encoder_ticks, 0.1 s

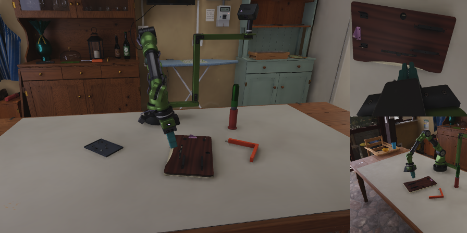R joints 18 33 19 99 -11 60 -116, 436 20 70, -1 24 -97, 100 7 0, 7. Camera 1257 -93 507, -92 14 -36, 15 99 0
2257,2427,2259,3173,1922,2726,732,7

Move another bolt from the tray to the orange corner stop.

2197,2441,2285,3154,1894,2739,733,7
